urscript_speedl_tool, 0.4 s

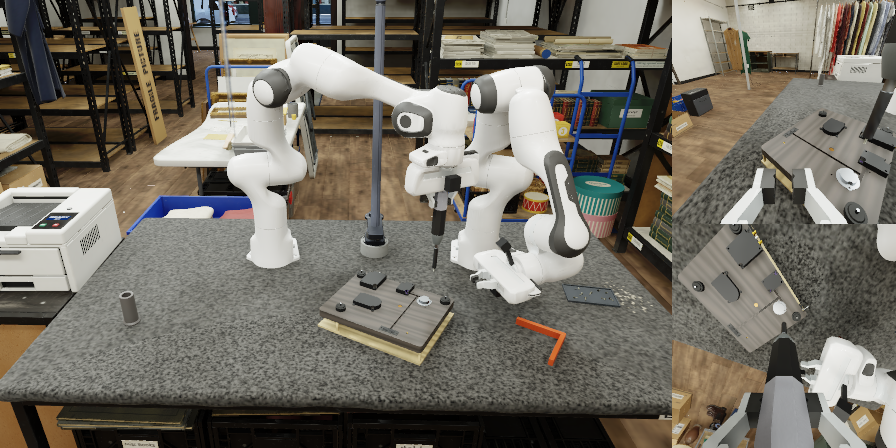R 269 504 1173, 1 100 -1, 92 0 40, 32. L 364 689 1084, -97 9 -23, -23 0 97, 13. Camera 879, 0 44 90, 100 0 0

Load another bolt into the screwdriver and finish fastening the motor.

speedl(in_tool([0.013, 0.012, 0.146, 0.01, -0.01, 0.00]), a=5) # right
rq_move(184) # right
speedl(in_tool([-0.063, -0.004, -0.211, 0.00, 0.00, 0.00]), a=5) # left
rq_move(214) # left
